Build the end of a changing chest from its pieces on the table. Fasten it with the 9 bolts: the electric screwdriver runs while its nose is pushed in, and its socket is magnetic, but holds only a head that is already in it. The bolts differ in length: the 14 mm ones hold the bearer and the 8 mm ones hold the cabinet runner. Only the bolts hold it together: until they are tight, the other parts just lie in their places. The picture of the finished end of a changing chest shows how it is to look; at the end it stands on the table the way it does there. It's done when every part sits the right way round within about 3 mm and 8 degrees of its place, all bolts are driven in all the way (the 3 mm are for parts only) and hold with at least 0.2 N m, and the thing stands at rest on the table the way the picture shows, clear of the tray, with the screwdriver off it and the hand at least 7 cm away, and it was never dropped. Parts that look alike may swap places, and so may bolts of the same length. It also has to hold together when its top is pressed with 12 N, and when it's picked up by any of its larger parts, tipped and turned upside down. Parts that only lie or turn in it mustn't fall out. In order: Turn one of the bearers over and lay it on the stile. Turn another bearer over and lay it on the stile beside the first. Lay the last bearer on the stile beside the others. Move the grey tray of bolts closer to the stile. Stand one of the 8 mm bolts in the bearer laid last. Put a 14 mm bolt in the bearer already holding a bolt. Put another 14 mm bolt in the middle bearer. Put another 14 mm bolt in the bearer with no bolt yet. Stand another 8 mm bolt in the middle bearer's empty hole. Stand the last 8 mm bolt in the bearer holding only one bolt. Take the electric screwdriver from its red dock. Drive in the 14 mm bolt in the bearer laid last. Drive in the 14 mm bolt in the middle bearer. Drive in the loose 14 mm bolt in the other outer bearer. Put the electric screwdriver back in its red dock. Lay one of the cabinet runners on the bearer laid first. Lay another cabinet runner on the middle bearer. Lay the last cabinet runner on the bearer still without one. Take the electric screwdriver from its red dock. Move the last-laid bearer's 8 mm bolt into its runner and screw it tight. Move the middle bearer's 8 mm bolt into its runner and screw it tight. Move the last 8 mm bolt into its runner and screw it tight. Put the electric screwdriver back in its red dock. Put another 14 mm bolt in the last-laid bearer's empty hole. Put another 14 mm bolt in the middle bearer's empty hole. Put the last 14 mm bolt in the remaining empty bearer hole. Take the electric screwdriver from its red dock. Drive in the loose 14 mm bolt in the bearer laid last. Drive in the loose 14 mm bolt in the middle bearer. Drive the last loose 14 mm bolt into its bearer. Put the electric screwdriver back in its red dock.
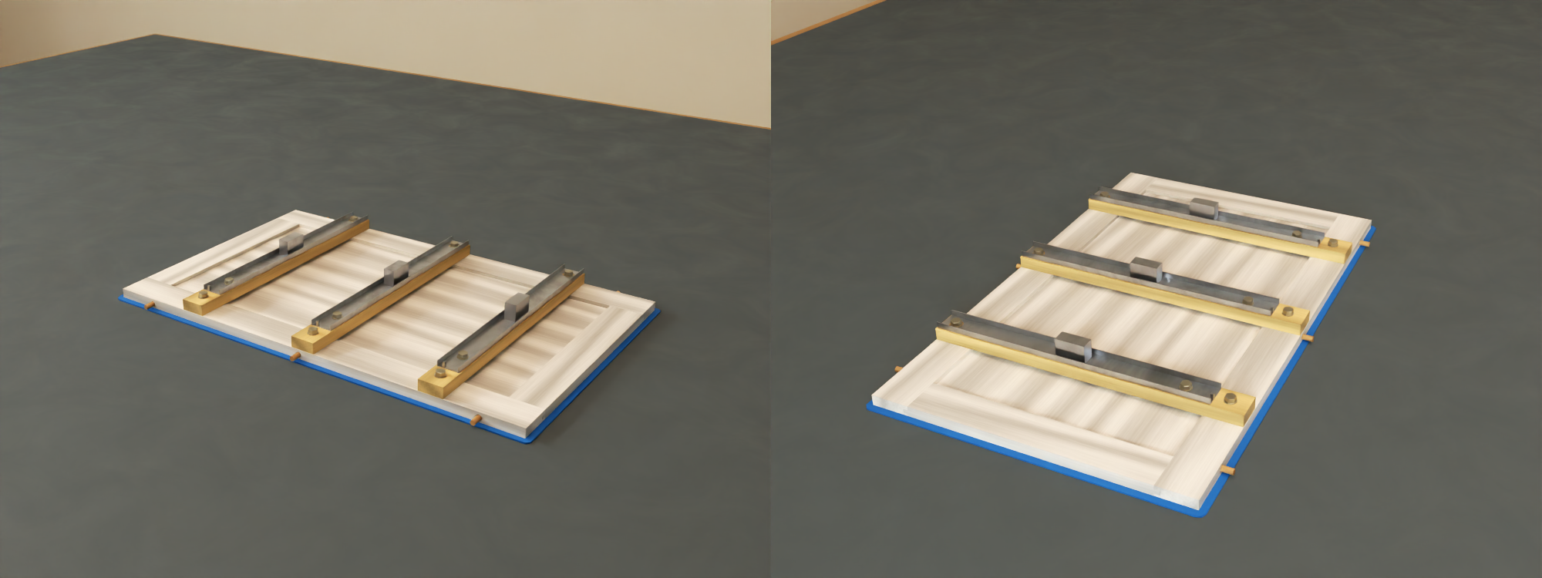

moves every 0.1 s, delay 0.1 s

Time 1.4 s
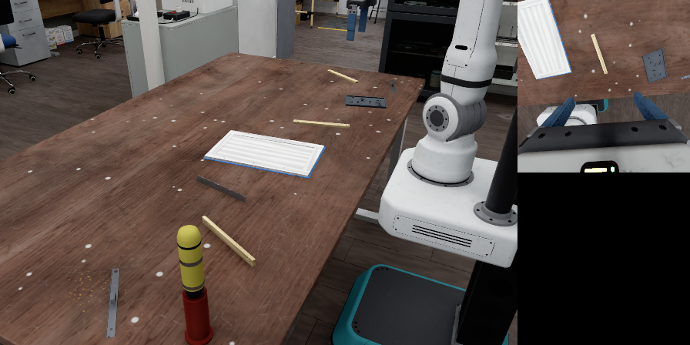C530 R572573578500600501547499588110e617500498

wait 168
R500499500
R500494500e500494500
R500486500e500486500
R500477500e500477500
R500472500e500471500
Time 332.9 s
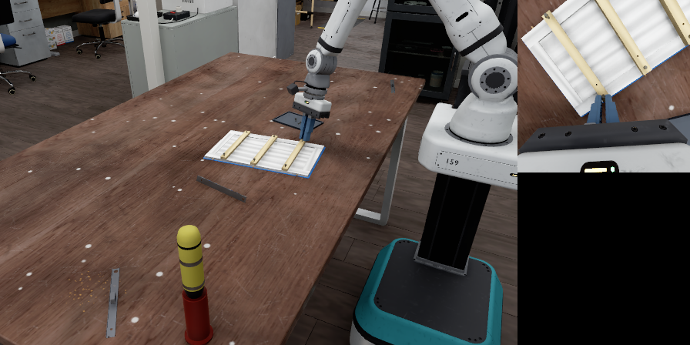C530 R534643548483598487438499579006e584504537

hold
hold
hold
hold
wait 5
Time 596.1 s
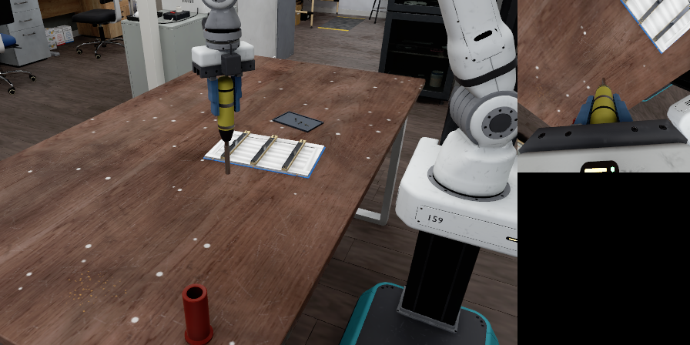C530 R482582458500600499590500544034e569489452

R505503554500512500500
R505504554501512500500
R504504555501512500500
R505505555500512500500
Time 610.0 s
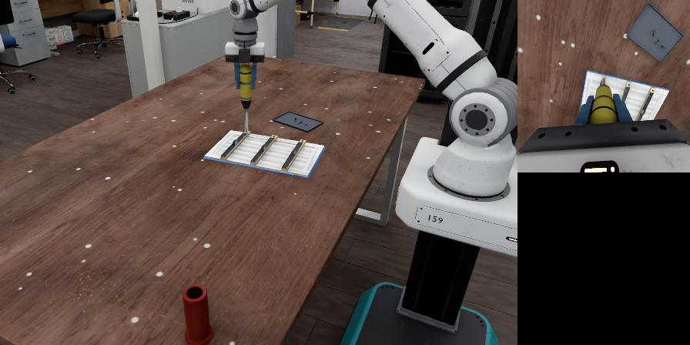C530 R490608564501600498600499495034e554519505

hold
hold
hold
hold
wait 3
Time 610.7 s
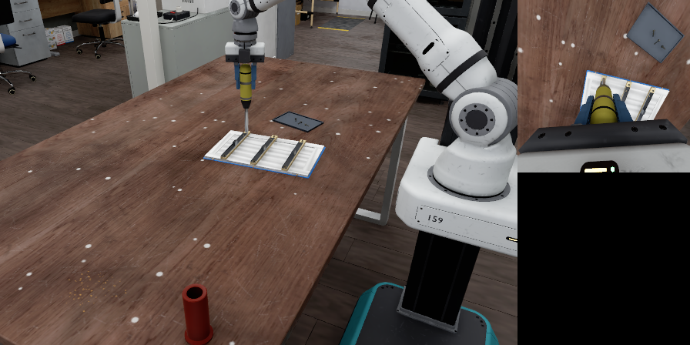C530 R490608564501600498600499495034e554519505

hold
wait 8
R500498501500500500500
R500497501
R500496501
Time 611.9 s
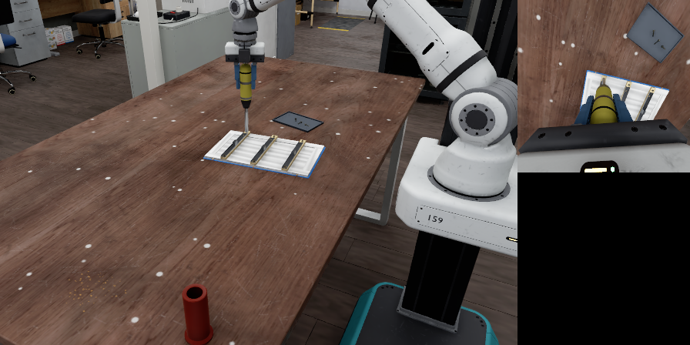C530 R490608564501600497600499495034e554519505

R500495500
R500494500
R500494501
R500494500
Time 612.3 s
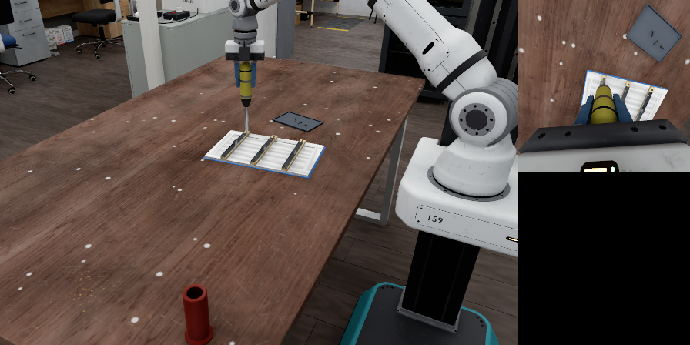C530 R490606564501600497600499495034e554519505

R500494499
R500494496
R499495494
R497496492
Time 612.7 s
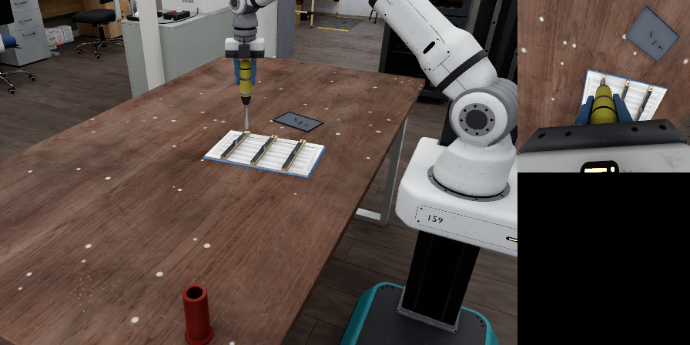C530 R490605564501600498600499495034e554518504

R496498490
R495499488
R496500490
R497499494
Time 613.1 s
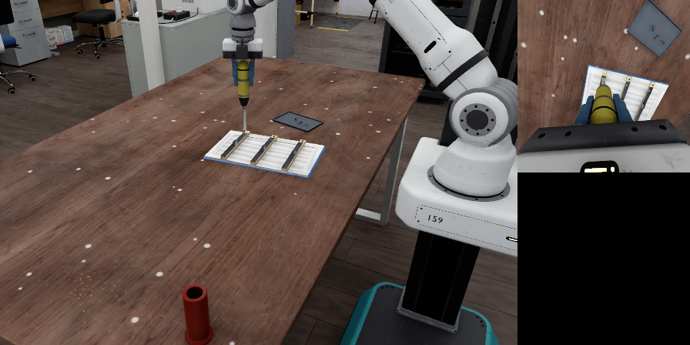C530 R488604560501600498600499495034e554517502

R499499498
hold
hold
hold
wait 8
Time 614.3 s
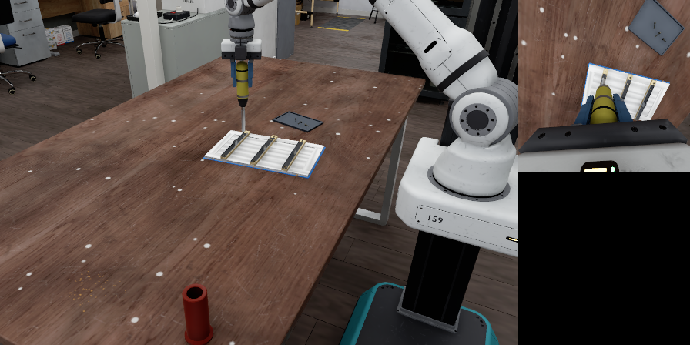C530 R487604559501600498600499495034e554516501

hold
hold
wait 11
R500500499
R500501499
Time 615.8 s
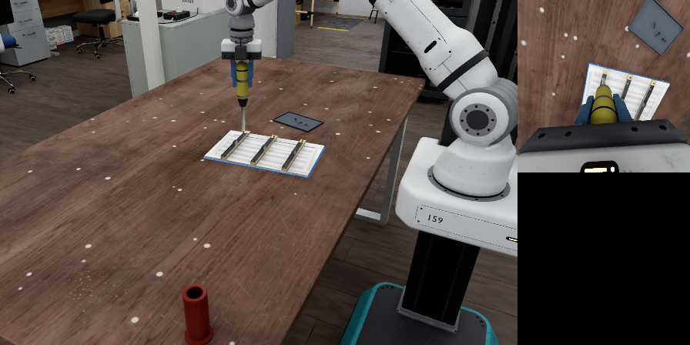C530 R487604559501600498600499495034e554516501

R500501499
R500501500
R500501500
hold
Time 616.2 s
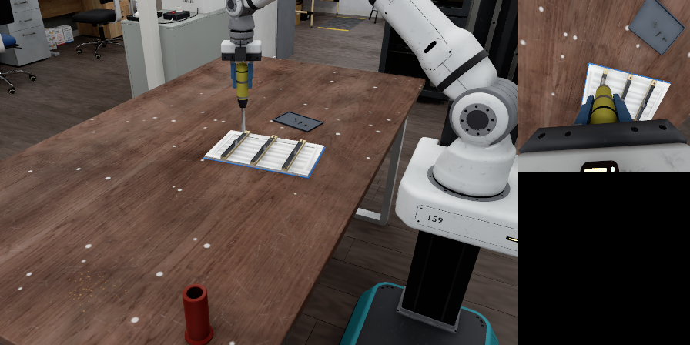C530 R487605558501600498600499495034e554516501

R500500499
R501501499
hold
R500501500
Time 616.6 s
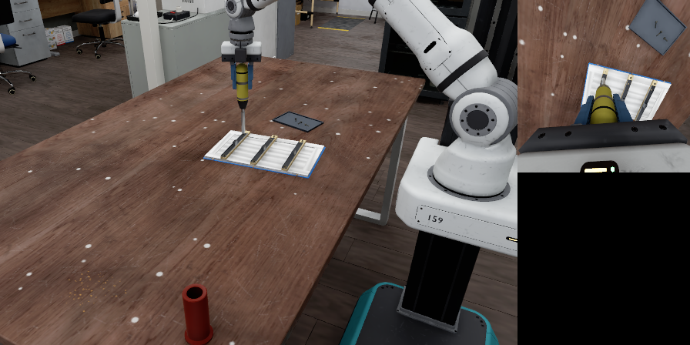C530 R487606558501600498600499495034e553517501

hold
R499501500
R500501500
R500501500
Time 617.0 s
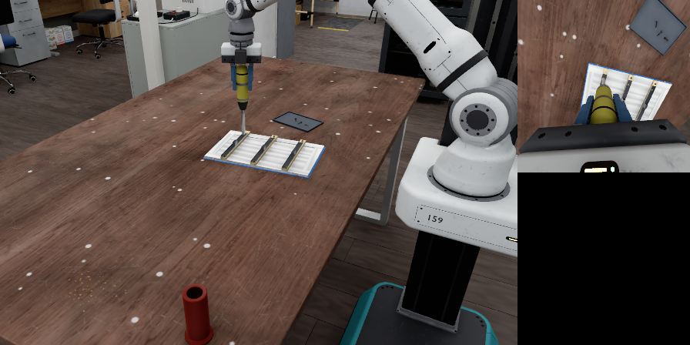C530 R487607558501600498600499495034e553517502

R500499500
hold
hold
hold
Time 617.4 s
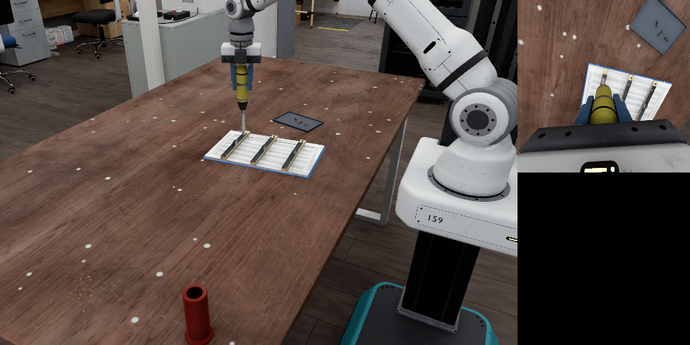C530 R487607558501600498600499495034e553517502

hold
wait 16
R501499499
R502500499
R501500501
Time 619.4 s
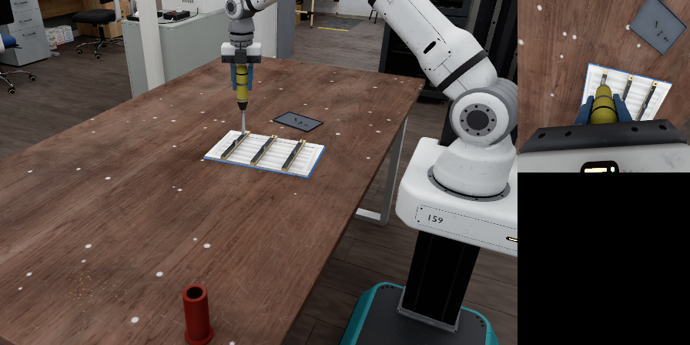C530 R487607558501600498600499495034e553517502

R499500503
R497500502
R497500499
R499500497
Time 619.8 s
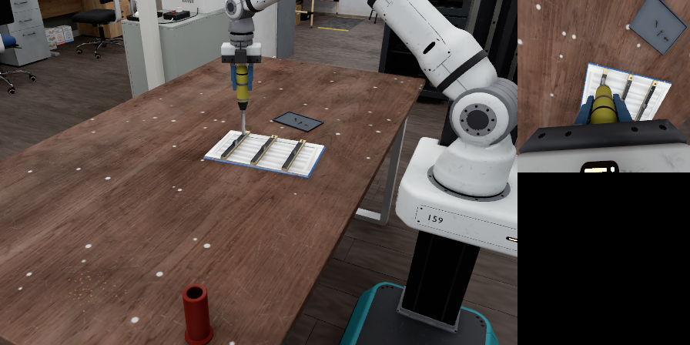C530 R487607559501600497600499495034e553518502

R502500497
R502500501
R501501503
R498501503
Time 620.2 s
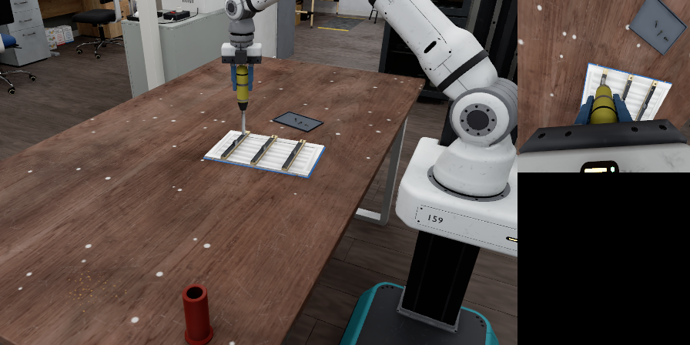C530 R488607558500600498600500495034e553517501

R497501501
R498500500
R500500499
hold
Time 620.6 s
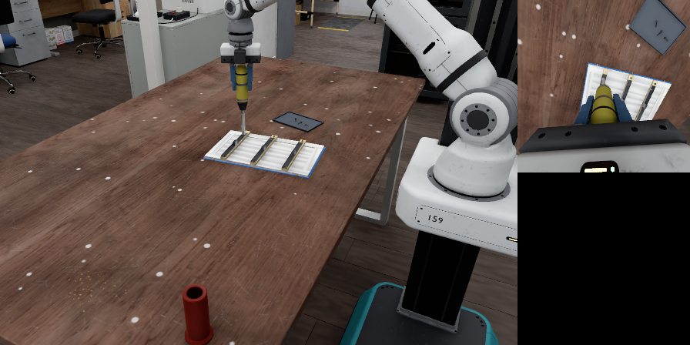C530 R487607559502600497600498495034e553518502

hold
hold
hold
hold
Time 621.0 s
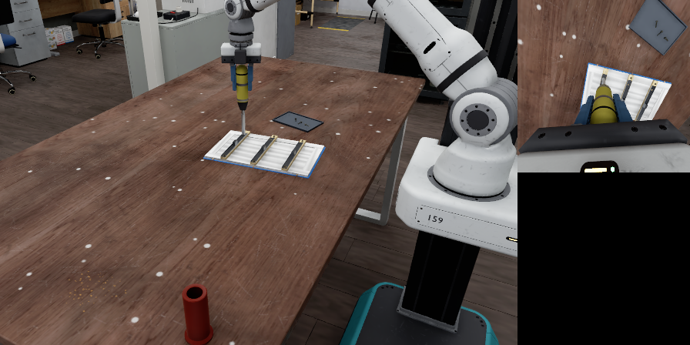C530 R487607558501600498600499495034e553517502

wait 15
R500501501
R500502501
R500503501
R500504501
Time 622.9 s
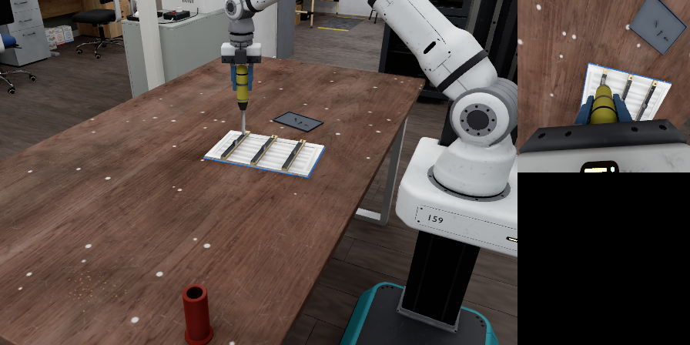C530 R487607558501600497600499495034e553517502

hold
hold
R499503501
hold
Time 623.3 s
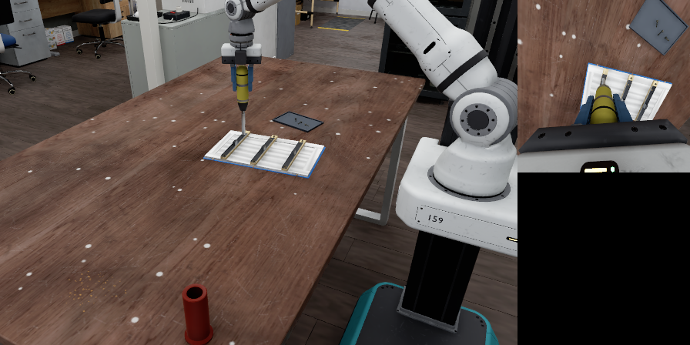C530 R487608558501600497600499495034e553518502

hold
R500504500
hold
R499504500
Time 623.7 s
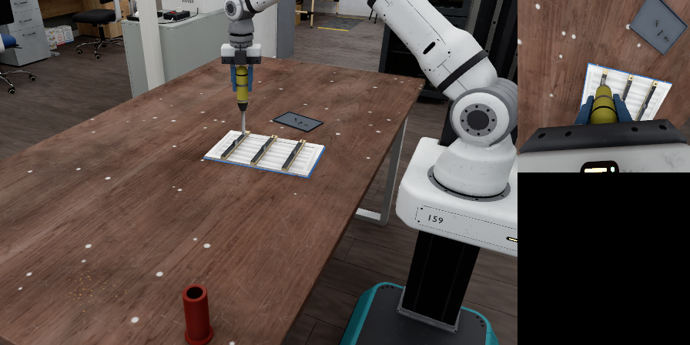C530 R487608558501600497600499495034e553518502

R499504501500500500500
hold
hold
hold
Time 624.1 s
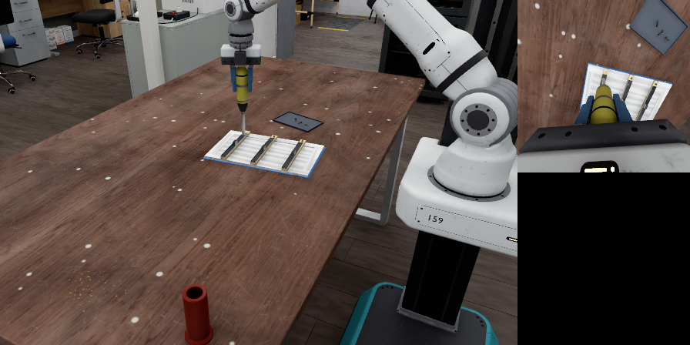C530 R487608559501600497600499495034e553518502

R499504500
hold
hold
R499504500
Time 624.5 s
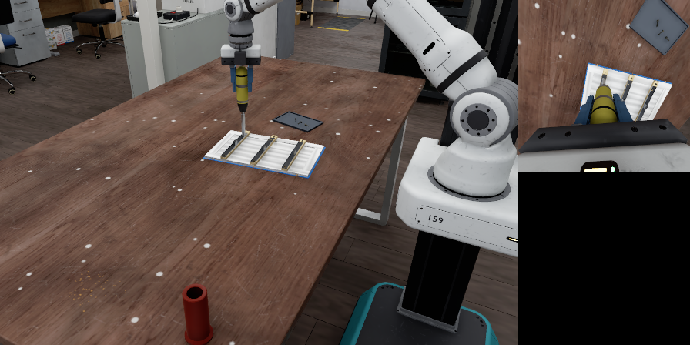C530 R487608559501600497600499495034e552518502

hold
hold
R500504501
hold
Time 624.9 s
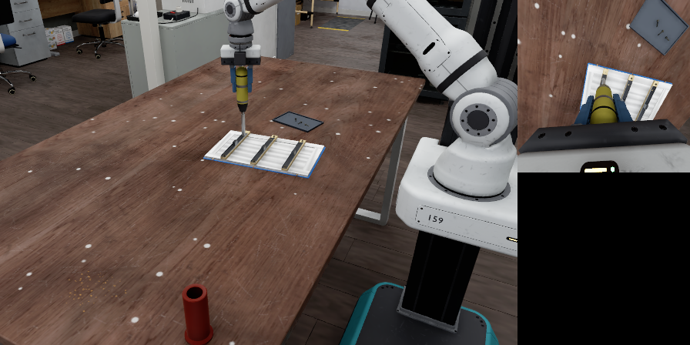C530 R487608558501600497600498495034e552518502

R500505501
hold
hold
R500504500
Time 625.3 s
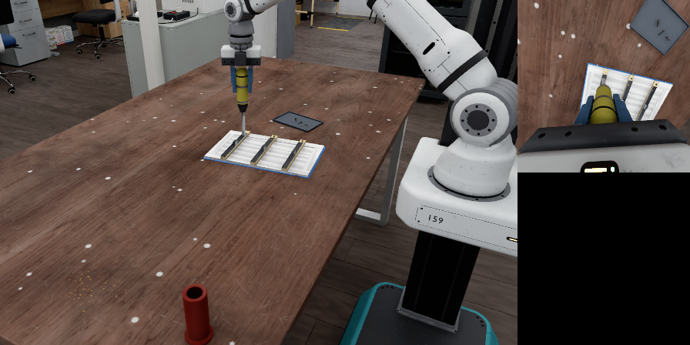C530 R487609559501600497600499495034e552519503

R500505500
hold
hold
hold
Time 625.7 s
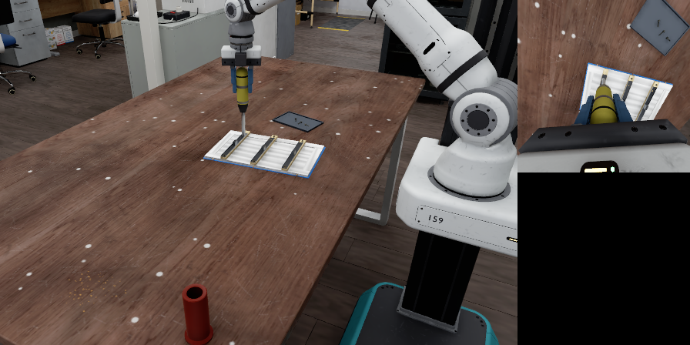C530 R487609558501600497600499496034e553518502

hold
hold
hold
hold
